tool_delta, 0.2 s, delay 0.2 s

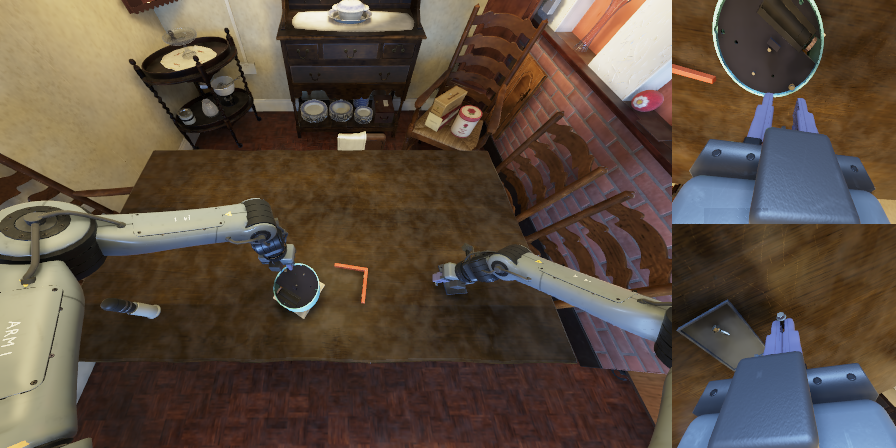R 374 822 212, -26 96 10, -95 -27 15, 4. L -168 712 228, 1 100 0, -100 1 4, 29. Base. Head 0 62. Camera 878, 0 88 47, 100 0 0

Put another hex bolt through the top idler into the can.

R525592510470510548496 L511453497499500548501
